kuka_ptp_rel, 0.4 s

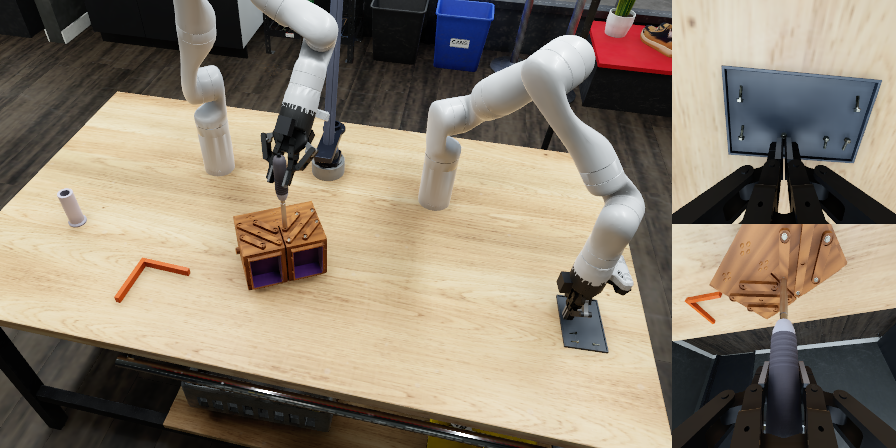R joints 41 20 -36 102 56 72 67, 400 -12 306, 64 -14 -76, 23 97 1, 29. L joints -31 46 23 99 -25 40 -31, 403 676 28, 0 0 -100, 99 14 0, 2. Camera 1250 296 1046, -69 -15 -70, -22 98 1

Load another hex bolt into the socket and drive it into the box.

R: PTP_REL {A1 0.37, A2 0.54, A3 0.19, A4 0.95, A5 0.61, A6 -0.64, A7 -1.39}
R: GRIP(0.0)
L: GRIP(0.0)
